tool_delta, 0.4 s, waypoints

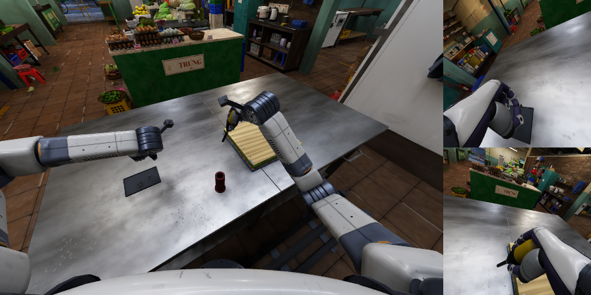R 36 387 477, -31 94 16, 4 -15 99, 27, tips 15 24 124, 24 65 125, 5 66 125, -10 43 56, -22 42 51. L -300 497 389, -1 99 11, 89 6 -46, 0, tips 18 -41 106, 19 -54 107, 7 -45 64, -10 -42 58, -22 -41 52. Base. Head 0 48. Camera 602, 0 74 67, 100 0 0

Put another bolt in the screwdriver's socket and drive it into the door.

R514494497498507497485t502529490i499487496m501488495r500500500l501499501 L509507493497504521501t501497499i500503498m500500500r500500500l500500500 B500500500
